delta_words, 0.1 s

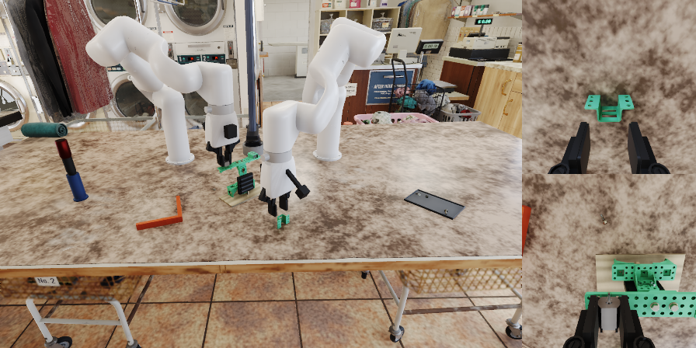R -130 372 869, -3 100 2, 77 1 63, 19. L 35 463 721, 0 100 0, -76 0 -65, 36. Camera 525, -1 45 89, 100 3 0

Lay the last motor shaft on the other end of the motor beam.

R left 1 down 2 close 19 L right 0
